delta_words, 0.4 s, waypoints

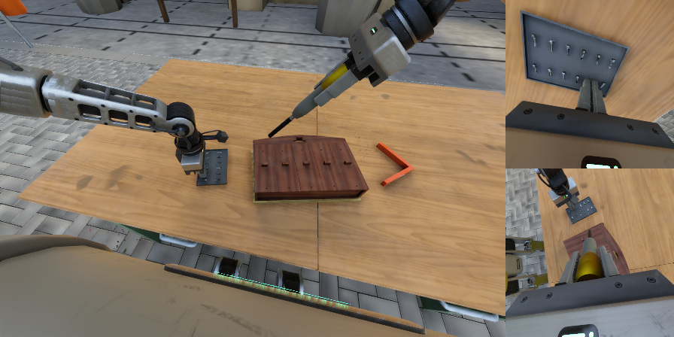R 138 187 318, -56 82 12, 20 0 98, 34. L -161 453 303, 0 100 0, 11 0 -99, 2. Base. Head 11 55. Camera 1229, 0 82 58, 100 0 0

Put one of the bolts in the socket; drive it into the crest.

R left 72 down 12 away 14 tipaway 0 close 10 L right 34 up 49 away 19 tipnear 3 cw 7 tipright 20 close 2 B500500500
